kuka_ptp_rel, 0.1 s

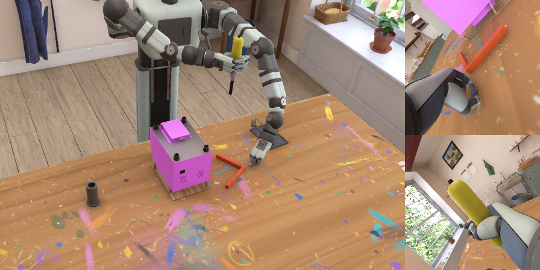R joints 131 16 42 101 -27 25 35, 559 114 459, 2 100 4, 100 -2 1, 0, tips 12 46 97, 17 38 103, 4 33 101, -10 36 101. L joints 90 16 13 53 -27 -21 -58, 623 177 -4, 3 -5 -100, -59 80 -6, 0, tips 15 -34 89, 16 -45 91, 5 -37 53, -8 -35 48. Torso joints 720. Base. Camera 1753 -579 1218, -71 32 -63, 37 93 7

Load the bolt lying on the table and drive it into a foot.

R: PTP_REL {A1 0.38, A2 -1.17, A3 1.09, A4 -0.82, A5 1.48, A6 0.38, A7 1.45}
R: GRIP(0.4)
